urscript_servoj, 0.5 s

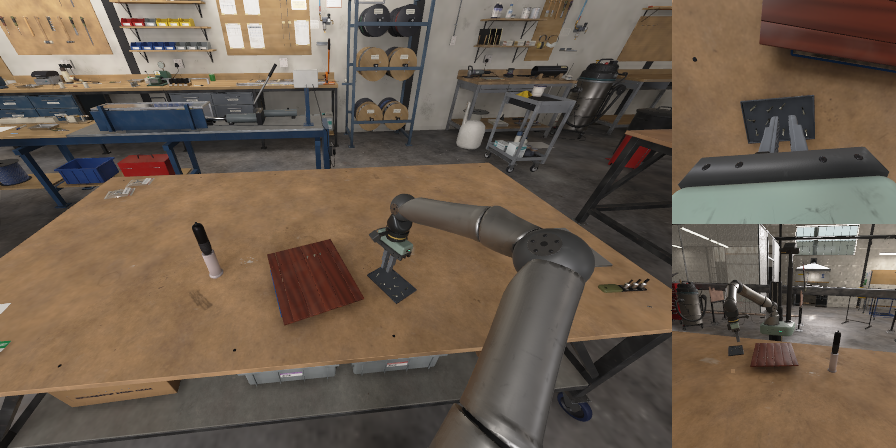R joints 50 58 66 89 -47 71 -96, 589 -81 845, -7 12 -99, 87 49 0, 13. Torso joints 429. Base. Camera 19 142 1455, 80 -7 -60, -9 -100 0
servoj([0.8677, 1.0089, 1.1446, 1.5522, -0.8164, 1.2425, -1.6829])
rq_move(225)
set_torso([0.429])
set_base([0.000, 0.000, 0.0000])

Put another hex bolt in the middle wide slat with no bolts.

servoj([0.8981, 1.0717, 1.1298, 1.5352, -0.7950, 1.2409, -1.7396])
